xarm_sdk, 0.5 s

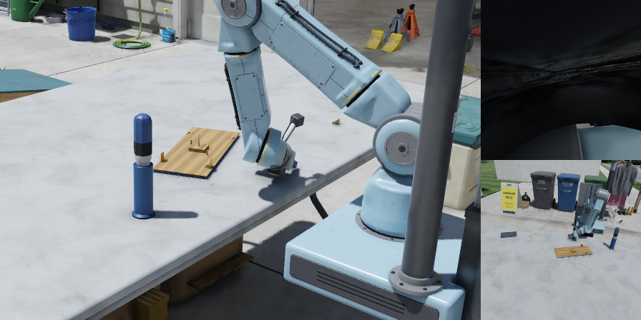R 412 -158 17, 14 -85 -50, 99 16 0, 26. Base. Camera -468 1252 680, 55 -75 -37, -80 -60 4
arm.set_servo_cartesian([411.8, -157.9, 16.5, -179.9, 59.7, 99.2])
arm.set_gripper_position(309)
base.move(0.0, 0.0, 0.0)

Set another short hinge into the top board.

arm.set_servo_cartesian([410.7, -157.9, 13.2, -179.9, 59.7, 99.1])
base.move(0.1, 0.0, 0.0)
